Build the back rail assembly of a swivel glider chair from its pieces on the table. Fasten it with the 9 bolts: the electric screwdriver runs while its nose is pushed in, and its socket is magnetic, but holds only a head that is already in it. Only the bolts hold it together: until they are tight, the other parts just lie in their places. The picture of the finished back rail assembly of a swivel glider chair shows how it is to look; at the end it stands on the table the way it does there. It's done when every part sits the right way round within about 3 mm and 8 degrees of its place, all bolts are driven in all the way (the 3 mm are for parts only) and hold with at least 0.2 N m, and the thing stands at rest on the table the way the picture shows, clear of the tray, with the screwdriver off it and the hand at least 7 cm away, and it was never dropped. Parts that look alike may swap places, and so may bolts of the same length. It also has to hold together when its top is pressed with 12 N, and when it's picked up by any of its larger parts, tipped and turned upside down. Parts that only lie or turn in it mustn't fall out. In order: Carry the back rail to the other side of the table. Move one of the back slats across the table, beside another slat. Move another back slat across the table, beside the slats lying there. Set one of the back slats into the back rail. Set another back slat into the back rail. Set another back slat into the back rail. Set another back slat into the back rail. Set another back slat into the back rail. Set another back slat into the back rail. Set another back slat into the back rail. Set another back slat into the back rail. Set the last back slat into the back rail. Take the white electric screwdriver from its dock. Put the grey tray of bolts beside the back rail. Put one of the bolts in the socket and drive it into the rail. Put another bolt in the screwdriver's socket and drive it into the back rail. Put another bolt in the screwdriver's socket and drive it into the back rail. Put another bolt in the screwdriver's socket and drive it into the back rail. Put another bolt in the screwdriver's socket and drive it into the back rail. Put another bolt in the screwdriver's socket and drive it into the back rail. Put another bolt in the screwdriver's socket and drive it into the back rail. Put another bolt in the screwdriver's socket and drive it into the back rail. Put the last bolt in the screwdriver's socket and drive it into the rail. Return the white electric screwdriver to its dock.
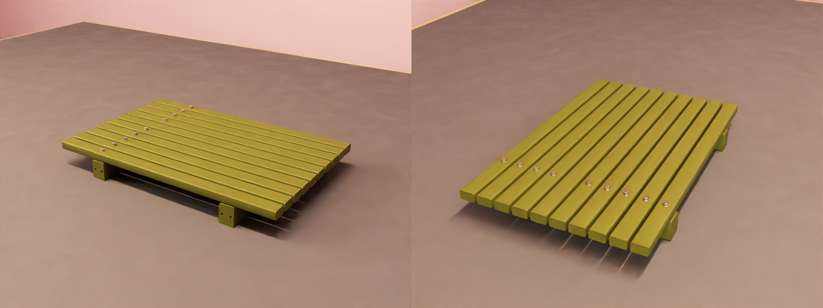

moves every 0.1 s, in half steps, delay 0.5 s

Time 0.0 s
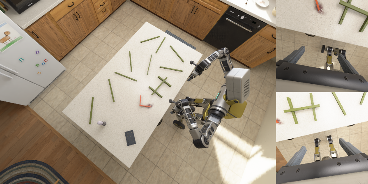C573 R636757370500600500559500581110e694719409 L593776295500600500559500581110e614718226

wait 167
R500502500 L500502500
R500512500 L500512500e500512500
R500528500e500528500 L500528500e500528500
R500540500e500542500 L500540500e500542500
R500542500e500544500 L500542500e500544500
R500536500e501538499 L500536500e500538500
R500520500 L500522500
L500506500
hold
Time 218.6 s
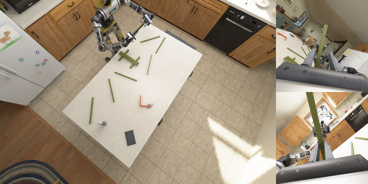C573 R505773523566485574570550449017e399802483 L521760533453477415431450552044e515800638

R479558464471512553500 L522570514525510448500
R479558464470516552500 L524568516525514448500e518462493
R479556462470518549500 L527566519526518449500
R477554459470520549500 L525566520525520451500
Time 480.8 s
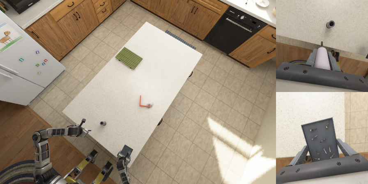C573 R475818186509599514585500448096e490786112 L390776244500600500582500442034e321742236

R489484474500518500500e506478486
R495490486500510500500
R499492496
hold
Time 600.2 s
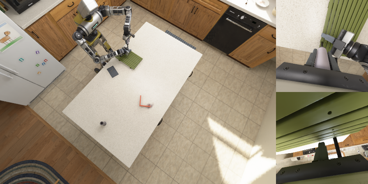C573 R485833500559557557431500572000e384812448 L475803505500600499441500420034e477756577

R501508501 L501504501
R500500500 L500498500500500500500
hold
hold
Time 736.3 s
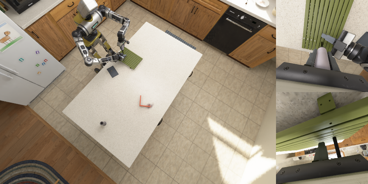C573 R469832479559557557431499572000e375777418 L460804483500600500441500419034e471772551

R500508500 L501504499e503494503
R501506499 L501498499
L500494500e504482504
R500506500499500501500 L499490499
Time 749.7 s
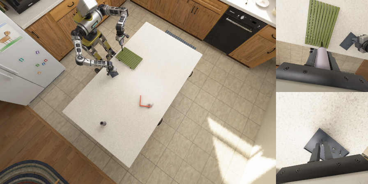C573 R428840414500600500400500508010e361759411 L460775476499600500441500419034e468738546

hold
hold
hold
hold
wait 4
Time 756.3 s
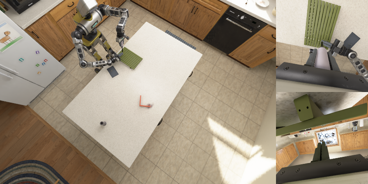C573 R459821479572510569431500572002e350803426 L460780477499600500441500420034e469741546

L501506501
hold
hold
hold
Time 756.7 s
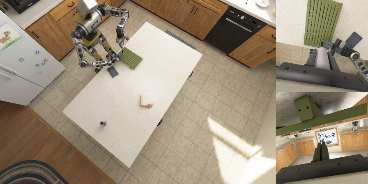C573 R459821479572510569431500572002e350803426 L460784478499600500441500420034e470743548

hold
hold
hold
L499504501
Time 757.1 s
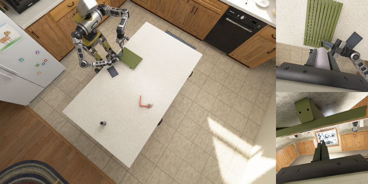C573 R459822479572510569431500572002e350803426 L460785478499600500441499420034e470743548

L499506501
hold
L499508501
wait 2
L501508501
hold
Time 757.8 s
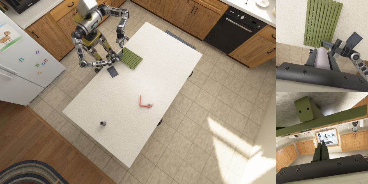C573 R459821479572510569431500572002e350803426 L460785478499600500441499419034e470743548

hold
L499506501
hold
hold
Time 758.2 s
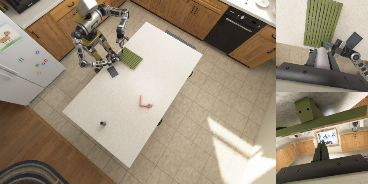C573 R459822479572510569431500572002e350803426 L460785478499600500441499419034e470744548

L500506500
hold
hold
Le503544492
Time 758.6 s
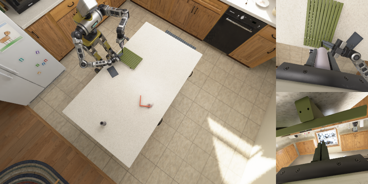C573 R459821479572510569431500572002e350803426 L460786478500600500441500419034e470744548

Re499506504
hold
L499506499
L496504499
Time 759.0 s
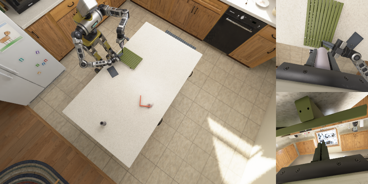C573 R459821479572510569431500572002e350803426 L460786478499600500441500419034e470744548

hold
L499508499
hold
hold
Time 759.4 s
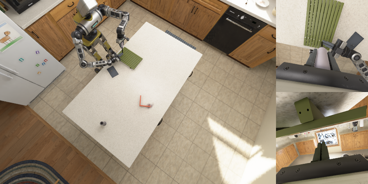C573 R459822479572510569431500572002e350804426 L460786478499600500441500419034e471750547

hold
hold
hold
hold
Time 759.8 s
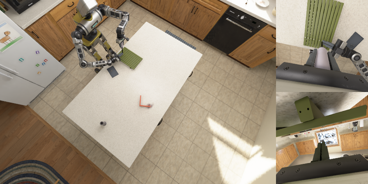C573 R459822479572510569431500572002e350803426 L460786478499600500441500419034e471750546

Le501522499
Re501502501
Le501508501
Re500508497 L497504500
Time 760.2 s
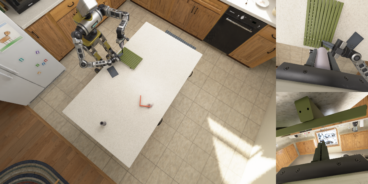C573 R459821479572510569431500572001e350803426 L460787478499600500441500419034e471750546

R500494500501500499514 L497496500e501486507
R499500501501500499511
hold
L499498501
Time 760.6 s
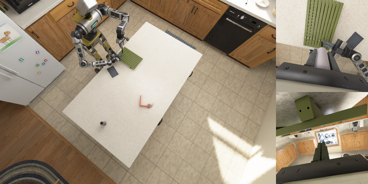C573 R459822479571510569431500572001e350803427 L460787478499600501441500419034e470753546

hold
hold
hold
R489502486497500503500
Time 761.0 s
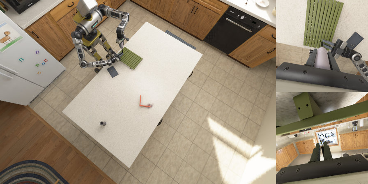C573 R459821479572509569430500572012e350804426 L459787478499600500441500419034e471751546

R478506469493500507500
R491514465483498520500
R513522470471498534500
R531524486466500536500 L497514500e503496506
R535524505468500533488 L493532501499498499500e504496510
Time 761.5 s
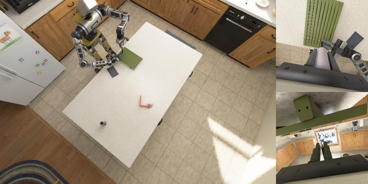C573 R459821479572509569431500572012e350804427 L459786478499600500441500420034e471751546

R531524515474500528500e582422484 L493540504
R522528512477502522500 L496540504e503514509
R514528503486502514500e541476496 L499530501
R508518500 L499516499e501504504
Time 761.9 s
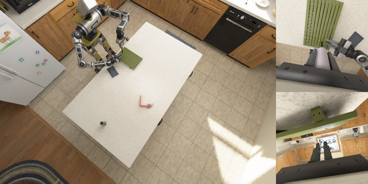C573 R459825472567533566430499571012e356787418 L459787478500600500441500420034e471751547

R499520501 L499514501
hold
hold
hold
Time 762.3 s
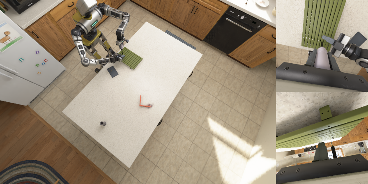C573 R466830474559556557430500572000e370774417 L458795478500600500441500419034e472753548

hold
hold
hold
hold
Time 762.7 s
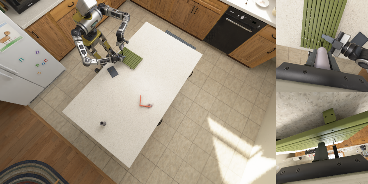C573 R466833474559558557431500572000e370776418 L458798479500600500441500419034e472754549

hold
hold
hold
hold
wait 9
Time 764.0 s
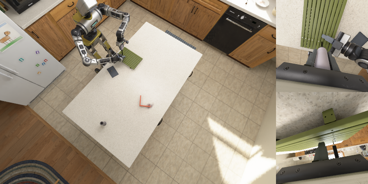C573 R466833474559558557430500572000e370776418 L458798479500600500441500419034e472754549

hold
hold
L497498500
L494500503
L493500504
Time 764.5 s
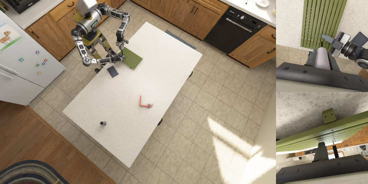C573 R466833474559558557431500572000e370776418 L458798479500600500441500419034e472754549

L494500503
L497502500
L501502499
L501504499
L500506500
L500506500
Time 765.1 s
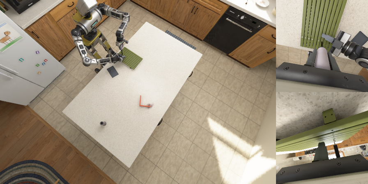C573 R466833474559558557431500572000e370776418 L457798479500600500441500419034e472754549

hold
hold
L500506500
hold
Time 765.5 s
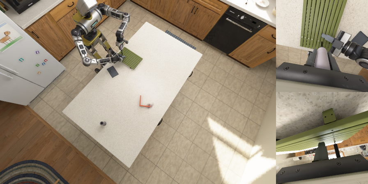C573 R466833474559558557431500572000e370776418 L457799479500600500441500419034e472755549

L500504500
L500496500
L499490501
hold
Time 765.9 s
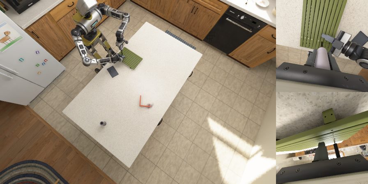C573 R466833474559558557431500572000e370776418 L457799479500600500441500419034e472755549

L500496500
L500502500
L501504501
L500506503
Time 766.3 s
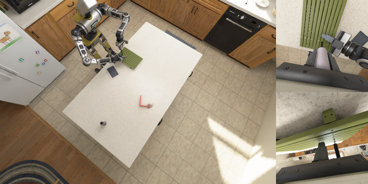C573 R466833474559558557431500572000e370776418 L457799479500600500441500419034e472755549

L499506501
L499504499
hold
L500498500
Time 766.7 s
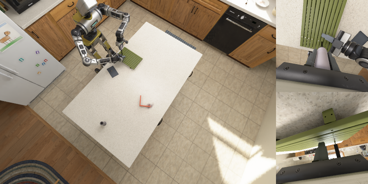C573 R466833474559558557430500572000e370776418 L457799479500600500441500419034e472755549

hold
hold
L500502500
L500506500
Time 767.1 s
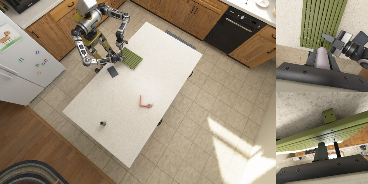C573 R466833474559558557431500572000e370776418 L457800479500600500441500419034e472756549

L500506500
L500504500
L500504500
L500504500
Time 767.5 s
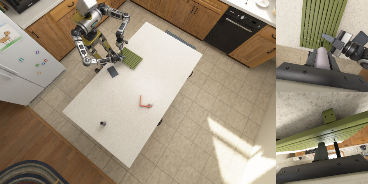C573 R466833474559558557431500572000e370776418 L457800479500600500441500419034e472756549

L500506500
L500508500
L500508500
L500508500
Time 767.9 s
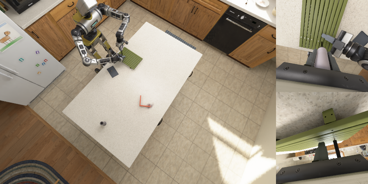C573 R466833474559558557431500572000e370776418 L457801479500600500441500419034e472756549

L500508500
L500508500
L500510500
hold
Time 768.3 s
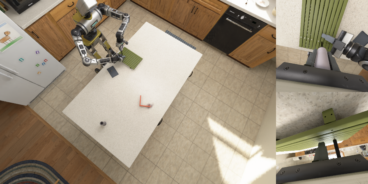C573 R466833474559558557431500572000e370776418 L457802479500600500441500419034e472757549

hold
L500510500
hold
hold
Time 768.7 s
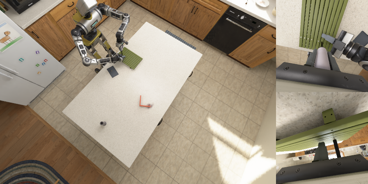C573 R466833474559558557431500572000e370776418 L457802479500600500441500419034e472757549

hold
hold
Le492564494
hold
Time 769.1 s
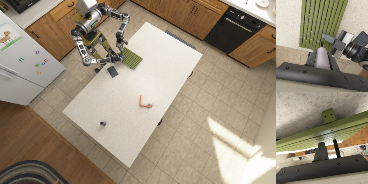C573 R466833474559558557430500572000e370776418 L457803479500600500441500419034e472757549

hold
L500510500
L500510500
hold
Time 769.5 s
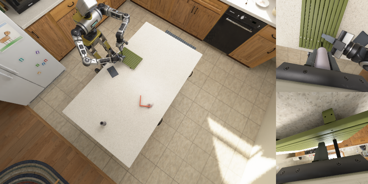C573 R466833474559558557430500572000e370776418 L457803479500600500441500419034e472757549

L500510500
hold
hold
hold
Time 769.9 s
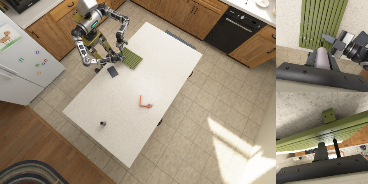C573 R466833474559558557431500572000e370777417 L457803479500600500441500419034e471765548

hold
hold
hold
L500510500
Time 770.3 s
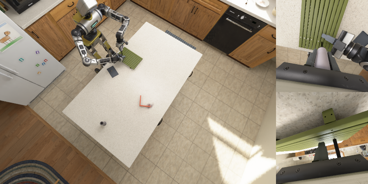C573 R466833474559558557431500572000e370777417 L457803479500600500441500419034e471765548

hold
hold
L500510500
hold
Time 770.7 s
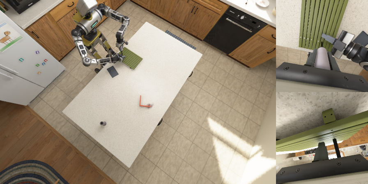C573 R466833474559558557431500572000e370777417 L457803479500600500441500419034e471765548

hold
hold
hold
hold
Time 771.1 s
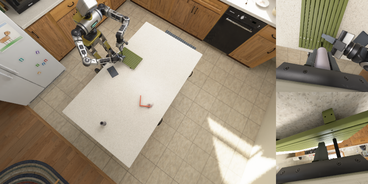C573 R466833474559558557430500572000e370777417 L457803479500600500441500419034e471765548

hold
hold
hold
hold
